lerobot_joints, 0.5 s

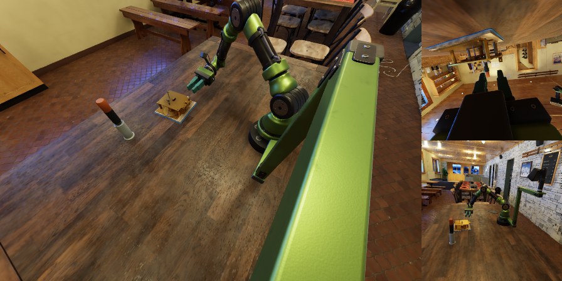R joints 21 52 -11 95 32 118 -12, 426 -13 92, 14 96 -23, -99 15 0, 25. Camera 19 441 534, 30 -46 -83, -84 -55 0
{"j1.pos": 21.1, "j2.pos": 52.2, "j3.pos": -11.3, "j4.pos": 95.3, "j5.pos": 31.6, "j6.pos": 118.0, "j7.pos": -11.7, "grip.pos": 27}

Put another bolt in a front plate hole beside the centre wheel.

{"j1.pos": 21.7, "j2.pos": 49.0, "j3.pos": -11.3, "j4.pos": 95.9, "j5.pos": 29.9, "j6.pos": 119.6, "j7.pos": -10.3, "grip.pos": 47}
